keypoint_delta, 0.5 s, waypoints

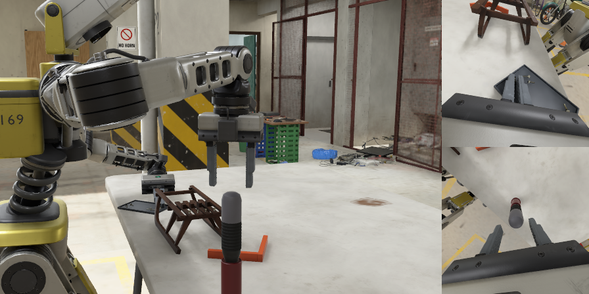R 18 198 841, 0 100 0, 98 0 -19, 56. L -198 429 1488, 17 46 -87, -98 0 -19, 6. Base. Camera 447, 0 16 99, 100 0 0

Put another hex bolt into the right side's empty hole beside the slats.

R500500500 L500432488505527517496527516
